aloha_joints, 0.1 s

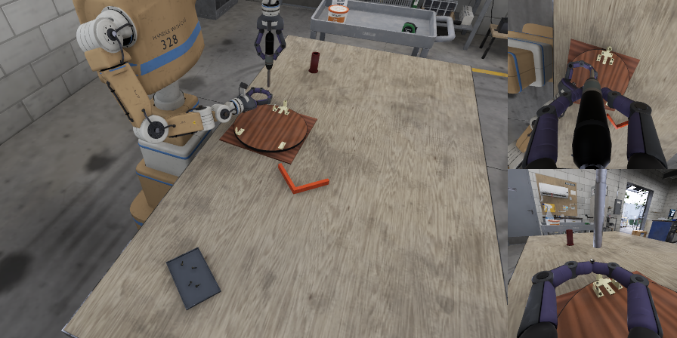R joints 23 10 -67 84 5 5 114, 403 122 107, 51 86 0, 86 -51 0, 0, tips 0 -7 130, 0 6 130. L joints 128 8 -112 92 -71 34 6, 403 113 266, 3 -3 -100, 97 22 2, 24, tips 0 20 146, 0 -21 146. Torso joints 475. Base. Camera 756 -962 824, -25 65 -71, 93 36 1
[2.228, 0.147, -1.950, 1.605, -1.233, 0.586, 0.107, 0.19, 0.000, 0.020, 0.146, 0.000, -0.021, 0.146, 0.400, 0.181, -1.165, 1.462, 0.081, 0.083, 1.992, 0.00, 0.000, -0.007, 0.130, 0.000, 0.006, 0.130, 0.475, 0.000, 0.000, 0.000]

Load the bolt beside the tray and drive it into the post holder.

[2.229, 0.146, -1.950, 1.604, -1.234, 0.588, 0.106, 0.07, 0.000, -0.004, 0.135, 0.000, 0.015, 0.128, 0.413, 0.191, -1.163, 1.468, 0.061, 0.088, 2.006, 0.00, 0.000, 0.000, 0.125, 0.000, -0.007, 0.121, 0.475, 0.000, 0.000, 0.000]
